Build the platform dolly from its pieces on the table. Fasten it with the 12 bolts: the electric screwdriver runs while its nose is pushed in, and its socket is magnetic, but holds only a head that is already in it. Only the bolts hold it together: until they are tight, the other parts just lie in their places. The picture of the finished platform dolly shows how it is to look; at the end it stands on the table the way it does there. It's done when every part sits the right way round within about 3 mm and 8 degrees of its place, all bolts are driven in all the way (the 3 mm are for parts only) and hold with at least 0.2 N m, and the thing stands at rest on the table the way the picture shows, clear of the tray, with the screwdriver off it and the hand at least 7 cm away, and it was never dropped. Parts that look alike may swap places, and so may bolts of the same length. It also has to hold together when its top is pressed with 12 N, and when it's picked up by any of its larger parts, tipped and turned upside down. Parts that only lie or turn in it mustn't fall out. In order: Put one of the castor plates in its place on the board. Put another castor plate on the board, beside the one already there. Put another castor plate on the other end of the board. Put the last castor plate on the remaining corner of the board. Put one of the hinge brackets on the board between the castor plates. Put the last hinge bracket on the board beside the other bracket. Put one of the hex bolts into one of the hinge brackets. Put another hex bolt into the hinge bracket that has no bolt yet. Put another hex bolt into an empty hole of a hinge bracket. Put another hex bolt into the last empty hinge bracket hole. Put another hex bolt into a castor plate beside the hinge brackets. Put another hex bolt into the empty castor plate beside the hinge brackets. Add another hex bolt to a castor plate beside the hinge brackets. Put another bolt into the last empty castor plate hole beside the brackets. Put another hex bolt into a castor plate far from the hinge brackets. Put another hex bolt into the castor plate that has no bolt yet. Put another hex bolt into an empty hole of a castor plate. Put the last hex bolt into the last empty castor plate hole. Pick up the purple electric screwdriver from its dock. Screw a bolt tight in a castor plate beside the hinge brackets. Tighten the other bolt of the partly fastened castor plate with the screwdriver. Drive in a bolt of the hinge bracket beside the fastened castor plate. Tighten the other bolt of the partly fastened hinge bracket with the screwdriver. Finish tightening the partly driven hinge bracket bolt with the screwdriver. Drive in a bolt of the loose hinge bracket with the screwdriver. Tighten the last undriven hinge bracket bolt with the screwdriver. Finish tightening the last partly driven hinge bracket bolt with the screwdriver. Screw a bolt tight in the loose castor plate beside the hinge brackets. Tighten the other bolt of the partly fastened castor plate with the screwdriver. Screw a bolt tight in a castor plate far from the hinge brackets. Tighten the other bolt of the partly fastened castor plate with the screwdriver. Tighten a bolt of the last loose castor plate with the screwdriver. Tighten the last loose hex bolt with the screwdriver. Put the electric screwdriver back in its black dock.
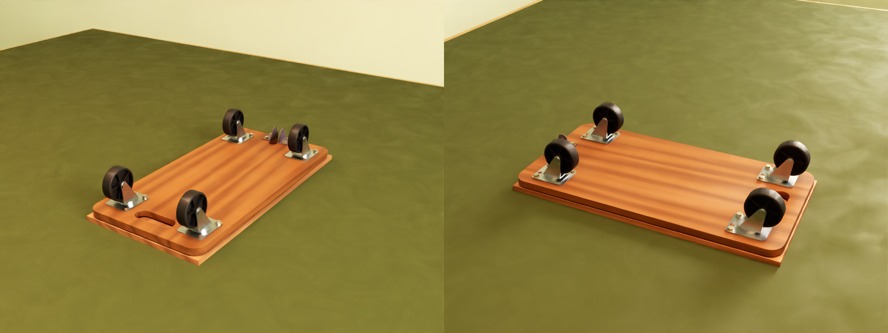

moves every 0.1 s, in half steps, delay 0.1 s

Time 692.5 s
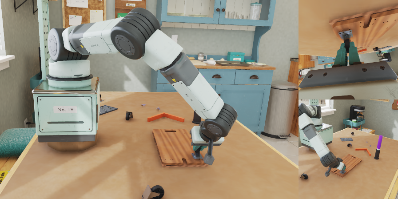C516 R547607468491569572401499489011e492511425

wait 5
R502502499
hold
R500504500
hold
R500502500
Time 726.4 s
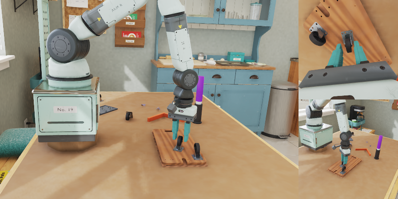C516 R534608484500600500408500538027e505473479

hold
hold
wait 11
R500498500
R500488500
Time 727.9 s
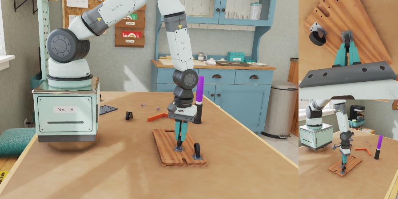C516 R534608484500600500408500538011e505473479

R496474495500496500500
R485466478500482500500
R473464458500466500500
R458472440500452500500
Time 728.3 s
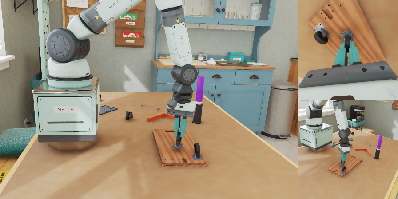C516 R531601480500600500403500526011e500467474

R450486433500446500500
R456500441500452500500
R468508460500466500500
R483508479498482501500
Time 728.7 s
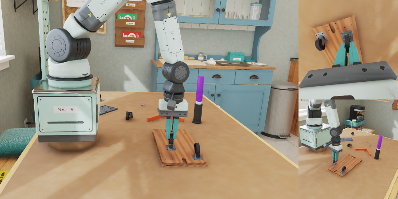C516 R522601467500600500400500491011e494465463

R494504492
hold
hold
hold
hold
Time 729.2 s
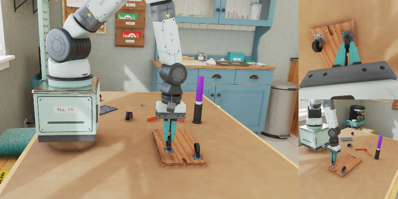C516 R521601467500600499401500490011e494465463

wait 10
R500508500
R501516502498500501500
R503520501
R503518501497500499500
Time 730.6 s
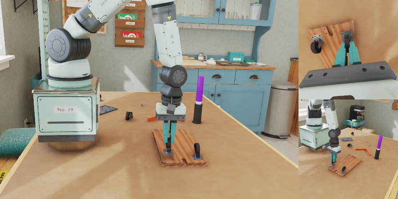C516 R522604467499600499401499490011e497467464

R500514500
R498510501
R502506499
R502504499
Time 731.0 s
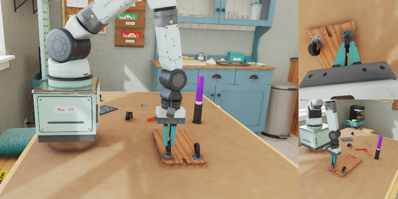C516 R522606467500600498401500490011e499469466

hold
R500500500
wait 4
R500500500
R500502500
hold
R500502500
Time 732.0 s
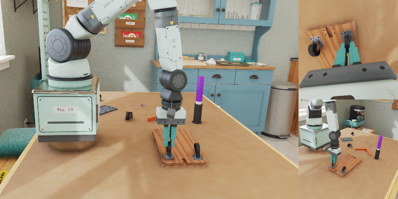C516 R522607467500600498401500490011e499469466

R500502500
R500504500
R500504500
hold
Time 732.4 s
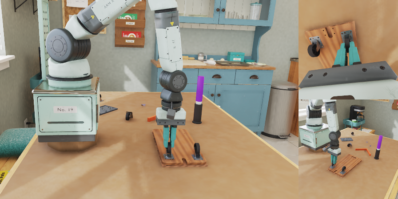C516 R522607467500600498401500490011e500470466

R500502500
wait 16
R500502500500500500516
hold
hold
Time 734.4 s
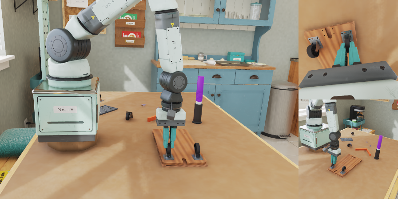C516 R522608467499600498401499490012e500470466

hold
R500500500
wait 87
R500492500
R500480500
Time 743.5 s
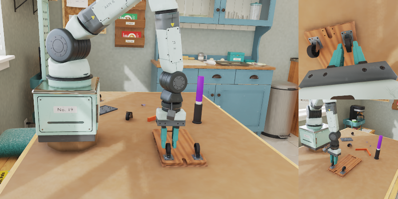C516 R522608467499600498401499490027e500470466

R501466511
R505452524499502498500
R507446548501504497505
R506452573502506499500
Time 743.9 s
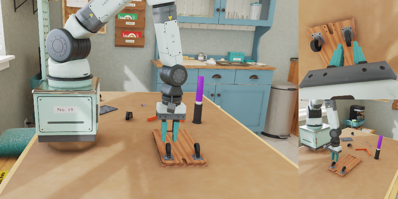C516 R522599471500600497400500491027e494463469

R507464592502506499500
R507472603502506499500
R499482600502506499500
R494486603504506498500
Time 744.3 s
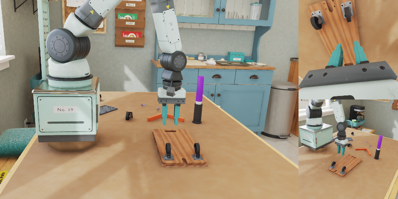C516 R524592490501600499400501495032e493458482

R488486604503506496500
R482488602502506499500
R476490603502506499500
R471494601504508498500
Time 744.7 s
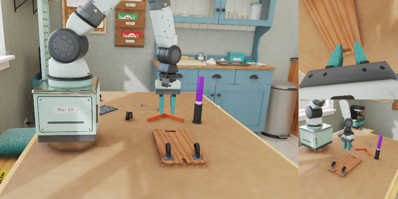C516 R520589515503600500400503501032e490455497

R465498594504508500500
R457500594504506500500
R449502591504506500500
R442506588504506500500
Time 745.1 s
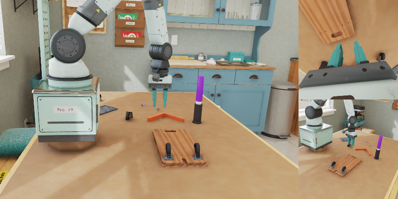C516 R512589532504600502400503505032e486455512

R441510584504506500500
R438512579503506501500
R433516577504508503500
R426522573504508503500
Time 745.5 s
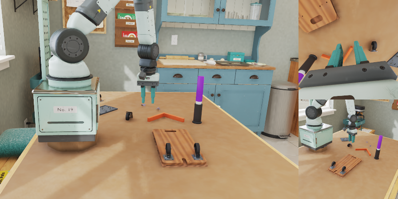C516 R499591550503600504401503510032e479456527

R426530567504506503500
R427536560504506503500
R438540550
R455540535503504501500
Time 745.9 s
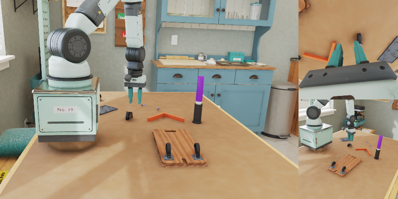C516 R484598564502600507401501515032e472461543

R474528519
R489512505
hold
hold
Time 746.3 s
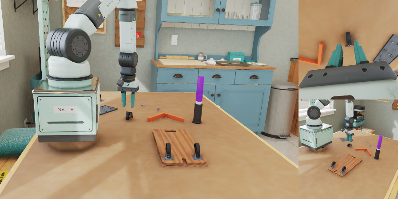C516 R479603567502600507401500517032e471464547

hold
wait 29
R500502500
R500514500500502500500
R500526500500504500500
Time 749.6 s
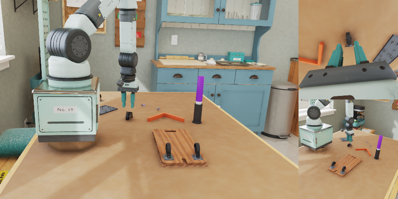C516 R479604567502600507401500517032e471465548

R498536501500506500500
R497540499500506500500
R497534499
R500522500500502500500
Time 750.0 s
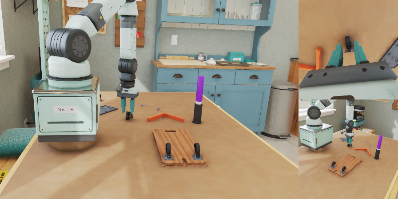C516 R479611567502600507402500521032e473472553

R500514500
R500508500
R500504500
hold
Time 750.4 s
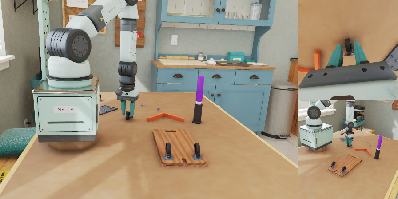C516 R479613567502600507402500521032e473474555

R500502500
R498500501500500500468
hold
R500500500
hold
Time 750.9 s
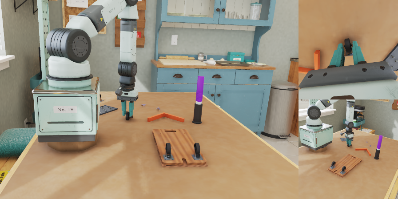C516 R479613567502600507402500521017e473474555

hold
R500502500
hold
hold
hold
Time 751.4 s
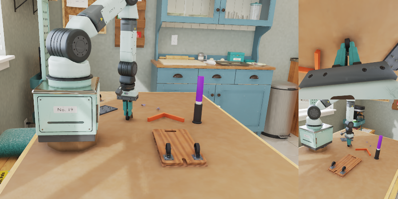C516 R479613567502600507402500521011e473473555

hold
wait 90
R500496500
R500484500
R505470496500498500500
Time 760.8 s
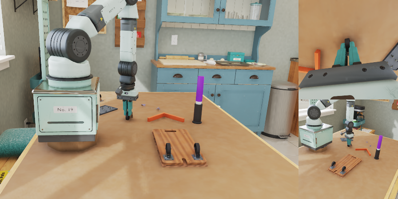C516 R479612567502600507402500521011e473472554

R521458483500492500500
R540456468500486500500
R555470449500482500500
R565488437500476500500
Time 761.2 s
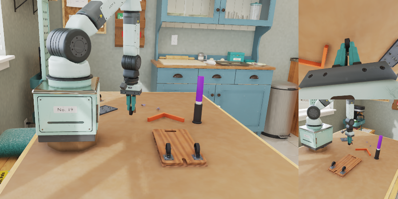C516 R486604561501600507401500512011e478465542

R564508434500476500500
R556522437500478500500
R537532453500484500500
R520534473
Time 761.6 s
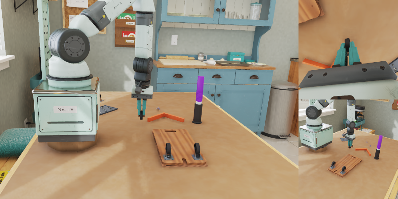C516 R498609548500600508400500496011e490468532

R507530488
R501520497
R500512500
R500506500500498500500
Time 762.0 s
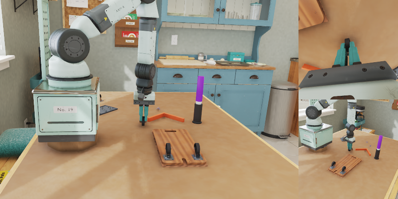C516 R498613547500600507400500496011e493473534

R500504500
hold
hold
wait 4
R500500500500500500521
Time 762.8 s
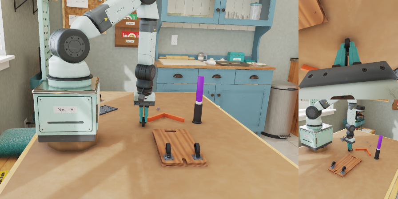C516 R498613547500600507400500495011e493473535

hold
hold
hold
hold
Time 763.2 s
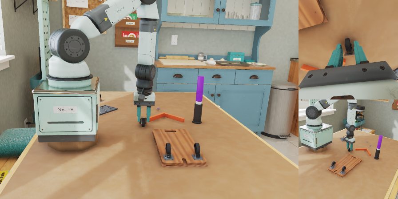C516 R498613547500600507400500495032e493473535

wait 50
R500494500
R502482499
R502470499504500500500
R502462499514500502500
R502470499532500502500
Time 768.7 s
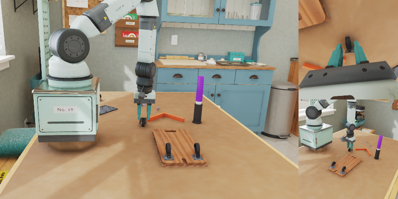C516 R498608547500600510400500495032e493468528

R502482499555500503500e563512372
R498492501571500506500e584548342
R496494502580500506500
R497494499578500505500
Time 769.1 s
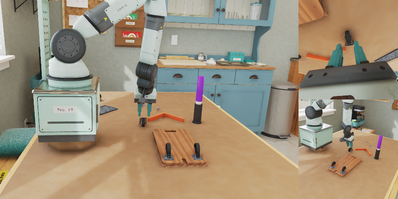C516 R499605547496584554400499494032e508476497

R496492497565502502500
R498494496545502501500
hold
hold
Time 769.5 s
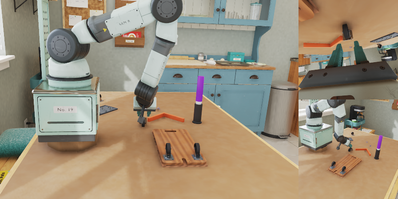C516 R498604546496562579400500495032e514491475

R500500500
R500500500500500500500
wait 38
R500508500
R500520500
R501530502500498500500
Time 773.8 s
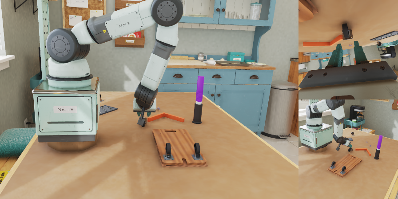C516 R498606546496561579400500495032e515493475

R499536503
R498534501500498500500
R499528498
R501518497
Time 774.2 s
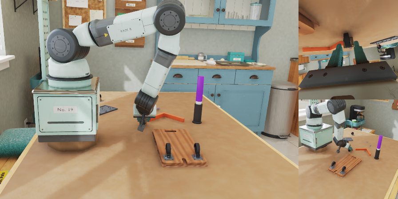C516 R498613546495561579400500494032e518500475

R502510499
R500506500
R500504500
hold
